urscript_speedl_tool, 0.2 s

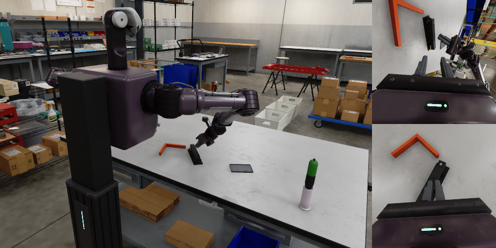R 82 645 1386, -45 73 51, 75 1 66, 6. L -155 549 1401, 86 50 -12, 50 -86 -6, 32. Base. Camera 719, 1 35 94, 100 -2 0

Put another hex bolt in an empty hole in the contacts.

speedl(in_tool([0.043, -0.002, 0.054, 0.00, 0.00, 0.00]), a=5) # right
rq_move(255) # right
speedl(in_tool([0.000, 0.000, 0.000, 0.00, 0.00, 0.00]), a=5) # left
rq_move(181) # left
set_base([0.000, 0.000, 0.00])
